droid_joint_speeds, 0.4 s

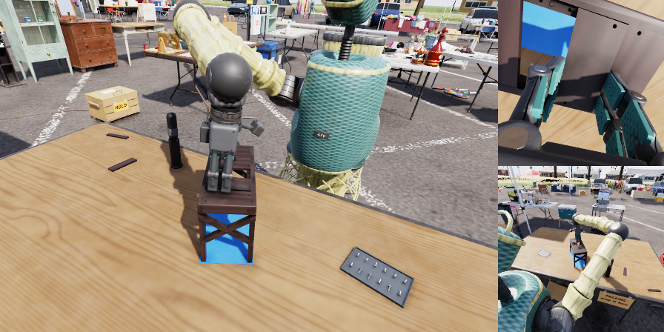R joints 129 27 57 88 -59 -82 112, 801 -114 208, 3 -8 -100, 90 45 -1, 47. Torso joints 431. Base. Camera 1244 162 564, -77 -36 -53, -45 89 5

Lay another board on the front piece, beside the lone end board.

[0.00, 0.00, 0.00, 0.00, 0.02, 0.00, 0.00, 0.67, 0.000, 0.000, 0.000, 0.000]
